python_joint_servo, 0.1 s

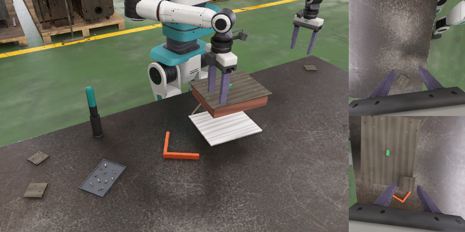R joints 98 52 -99 78 -85 88 -44, 536 -360 230, 0 0 -100, 94 -34 0, 70. L joints 104 66 -120 96 -86 72 -61, 448 403 141, -1 0 -100, -100 -3 1, 80. Torso joints 405. Base. Camera 1108 -1078 802, -60 54 -59, 67 74 0
right.servo_j([1.709, 0.900, -1.727, 1.355, -1.477, 1.542, -0.774])
right.gripper.move(0.070)
left.servo_j([1.808, 1.159, -2.102, 1.678, -1.502, 1.252, -1.062])
left.gripper.move(0.080)
torso.move(0.405)
base.move(0.000, 0.000, 0.000)

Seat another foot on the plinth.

right.servo_j([1.708, 0.900, -1.728, 1.356, -1.477, 1.543, -0.774])
left.servo_j([1.748, 1.155, -2.096, 1.565, -1.491, 1.212, -1.395])
